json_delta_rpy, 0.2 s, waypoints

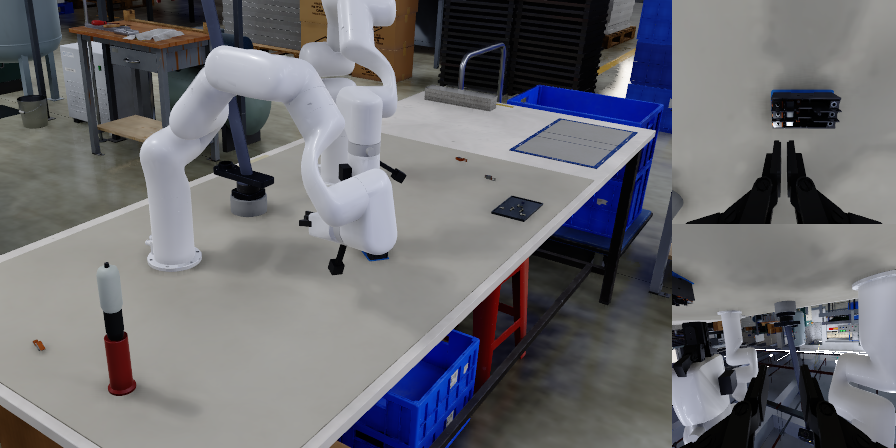R 395 -209 156, -84 46 -27, -50 -86 9, 33. L 372 -10 101, -1 0 -100, 79 -61 -1, 6. Camera 1234 -1352 788, -52 75 -41, 82 58 2

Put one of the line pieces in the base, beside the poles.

{"right": {"position": {"x": 0.0, "y": 0.3, "z": 0.0}}, "left": {"position": {"x": 0.0, "y": 0.0, "z": 3.0}, "grip": 0.09}}
